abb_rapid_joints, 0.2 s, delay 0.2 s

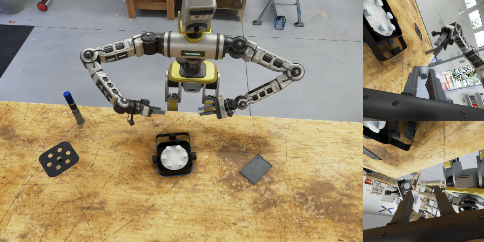R joints 89 68 -108 112 -33 62 -125, 322 -146 174, -32 80 -51, -70 -56 -45, 42. L joints 57 72 -100 132 16 14 -93, 294 60 155, 21 -96 -17, -56 -26 79, 19. Torso joints 379. Base. Camera 1158 27 1245, -59 -5 -81, -8 100 0
T_ROB_R: MoveAbsJ [89.4,68.4,-107.5,111.8,-33.3,62.0,-125.1], vmax, fine, tool0;
T_ROB_R: g_MoveTo 41.8;
T_ROB_L: MoveAbsJ [57.1,72.0,-100.2,132.4,15.8,14.4,-93.1], vmax, fine, tool0;
T_ROB_L: g_MoveTo 19.3;
Set_torso [379.2];
Set_base [0.0,0.0,0.0];

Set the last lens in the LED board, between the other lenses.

T_ROB_R: MoveAbsJ [79.2,66.0,-101.6,110.9,-29.6,58.8,-128.1], vmax, fine, tool0;
T_ROB_L: MoveAbsJ [27.7,51.4,-78.7,123.1,32.5,16.4,-119.5], vmax, fine, tool0;
T_ROB_L: g_MoveTo 0.2;
Set_torso [385.7];
Set_base [-0.1,0.0,0.0];
